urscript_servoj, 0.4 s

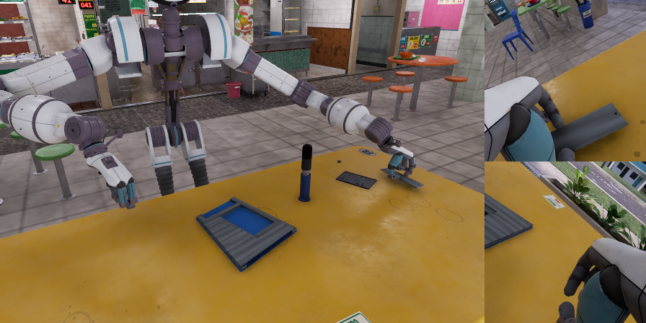R joints 52 74 -51 120 54 -51 29, 602 -333 931, 0 0 -100, 94 34 0, 2, tips 24 42 133, 27 75 135, 9 54 93. L joints 40 54 -21 69 21 -74 95, 671 775 784, 15 -1 -99, -1 -100 1, 20, tips 25 -30 133, 25 -86 135, 9 -55 85. Torso joints 518. Base. Camera 1529 -368 1458, -83 38 -42, 43 90 -3
servoj([0.9125, 1.2844, -0.8889, 2.0927, 0.9402, -0.8824, 0.5075]) # right
rq_move(250) # right
set_thumb([0.024, 0.042, 0.133]) # right
set_index([0.027, 0.075, 0.135]) # right
set_middle([0.009, 0.054, 0.093]) # right
servoj([0.6938, 0.9447, -0.3709, 1.2039, 0.3626, -1.2897, 1.6528]) # left
rq_move(212) # left
set_thumb([0.025, -0.030, 0.133]) # left
set_index([0.025, -0.086, 0.135]) # left
set_middle([0.009, -0.055, 0.085]) # left
set_torso([0.518])
set_base([0.000, 0.000, 0.0000])

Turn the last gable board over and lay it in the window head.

servoj([0.9110, 1.2840, -0.8899, 2.0925, 0.9389, -0.8819, 0.5082]) # right
rq_move(251) # right
set_thumb([0.024, 0.043, 0.133]) # right
set_index([0.026, 0.074, 0.135]) # right
servoj([0.7491, 0.9322, -0.3965, 1.3502, 0.3535, -1.4126, 1.6454]) # left
rq_move(244) # left
set_thumb([0.025, -0.037, 0.132]) # left
set_index([0.026, -0.080, 0.133]) # left
set_middle([0.009, -0.055, 0.082]) # left
set_base([0.000, 0.000, -0.0003])
